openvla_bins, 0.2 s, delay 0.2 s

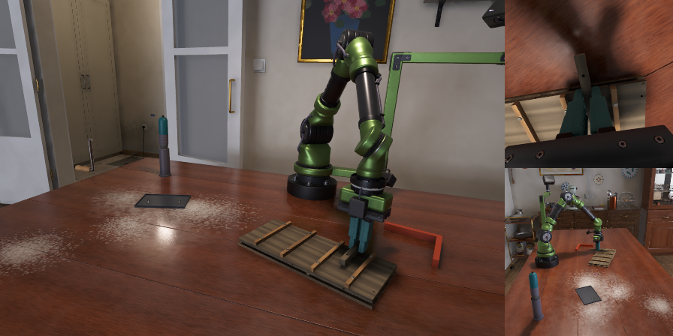R 231 164 665, -4 96 27, 76 20 -61, 11. Camera 371, 3 -96 -27

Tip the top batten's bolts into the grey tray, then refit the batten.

135 129 104 128 128 128 23
